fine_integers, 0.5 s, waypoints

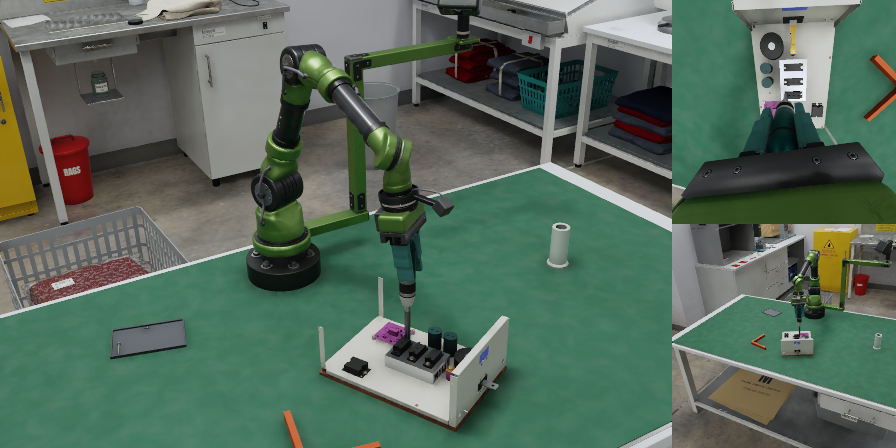R 431 66 206, 13 8 -99, 58 -82 1, 30. Camera 1417 -569 905, -79 40 -46, 47 88 -4
43059,6637,20551,-29488,-9422,-2232,3030

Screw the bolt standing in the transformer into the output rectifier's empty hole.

44492,7988,22793,-29485,-9422,-2237,2062
